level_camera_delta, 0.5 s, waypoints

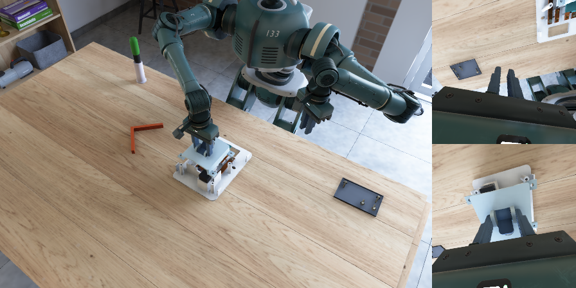R -42 878 760, 5 100 0, -80 4 59, 46. L 279 762 746, -4 100 0, -47 -2 88, 15. Base. Camera 1027, 0 75 66, 100 0 0

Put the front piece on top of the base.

R500521497500499505490 L500500502500497495500 B500500500
